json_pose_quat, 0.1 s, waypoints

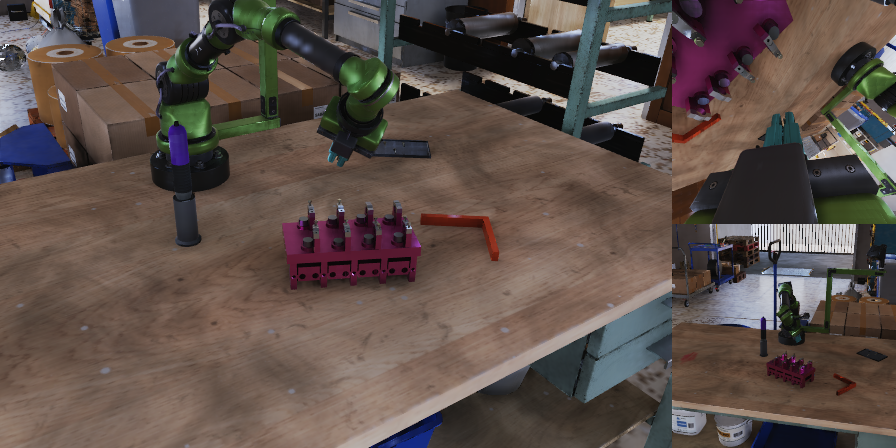R 424 108 186, -63 17 -76, -65 -66 38, 6. Camera 1270 -463 631, -72 49 -49, 55 84 2
{"arm": {"position": [0.424, 0.108, 0.186], "rotation": [0.061, 0.846, -0.406, -0.341], "gripper": 0.006}}

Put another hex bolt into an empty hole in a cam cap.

{"arm": {"position": [0.468, 0.081, 0.166], "rotation": [-0.098, 0.841, -0.405, -0.346], "gripper": 0.000}}
